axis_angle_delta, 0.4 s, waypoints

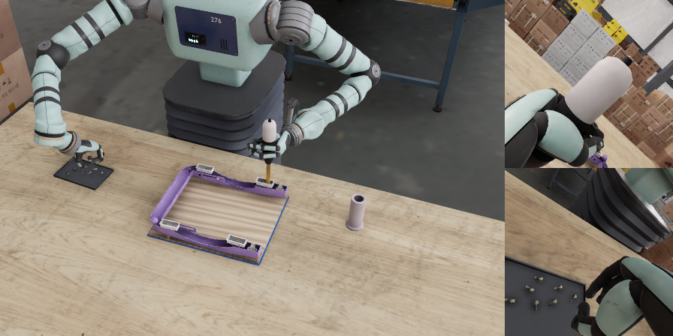R 443 -220 47, -1 -4 -100, -86 51 -1, 2, tips 15 29 91, 15 51 92, 5 36 62. L 350 238 184, 50 -86 2, -86 -50 4, 0, tips 13 -31 102, 17 -37 103, 4 -35 101. Base. Camera 1477 688 1132, -71 -28 -64, -37 93 1

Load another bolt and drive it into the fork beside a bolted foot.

right position: 0.3 -3.6 -1.5; rotation: -0.01 0.03 1.00 24.7; gripper: 0.2; thumb: 0.0 0.0 0.0; index: 0.0 0.0 0.0; middle: 0.0 0.0 0.0
left position: 0.0 0.0 0.0; rotation: -0.93 -0.37 -0.01 0.5; thumb: 0.5 -1.7 -0.6; index: -0.3 2.1 -1.4; middle: 0.0 0.0 0.0
